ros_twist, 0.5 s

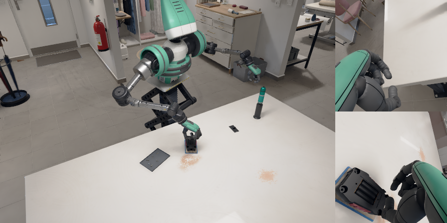R 477 -353 830, 14 -19 -97, 76 65 -1, 6, tips 18 32 106, 18 62 108, 7 44 73, -10 40 65, -22 39 58. L 451 434 860, 0 0 -100, -100 0 0, 6, tips 18 -32 107, 18 -62 108, 6 -44 74, -10 -40 66, -22 -39 59. Base. Camera 1075 -1160 1738, -57 59 -58, 74 68 -4

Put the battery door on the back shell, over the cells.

right_twist: {linear: {x: 0.002, y: -0.001, z: 0.006}, angular: {x: 0.00, y: 0.00, z: 0.00}}
right_gripper: {position: 0.009}
right_thumb: {thumb_x: 0.000, thumb_y: -0.005, thumb_z: 0.010}
right_index: {index_x: -0.002, index_y: 0.010, index_z: 0.012}
right_middle: {middle_x: 0.000, middle_y: 0.000, middle_z: 0.000}
right_ring: {ring_x: 0.000, ring_y: 0.000, ring_z: 0.003}
right_little: {little_x: 0.002, little_y: 0.001, little_z: 0.002}
left_twist: {linear: {x: 0.000, y: 0.000, z: 0.000}, angular: {x: 0.00, y: 0.00, z: 0.00}}
left_gripper: {position: 0.006}
left_thumb: {thumb_x: 0.000, thumb_y: 0.000, thumb_z: 0.000}
left_index: {index_x: 0.000, index_y: 0.000, index_z: 0.000}
left_middle: {middle_x: 0.000, middle_y: 0.000, middle_z: 0.000}
left_ring: {ring_x: 0.000, ring_y: 0.000, ring_z: 0.000}
left_little: {little_x: 0.000, little_y: 0.000, little_z: 0.000}
cmd_vel: {linear: {x: 0.000, y: 0.000}, angular: {z: 0.000}}
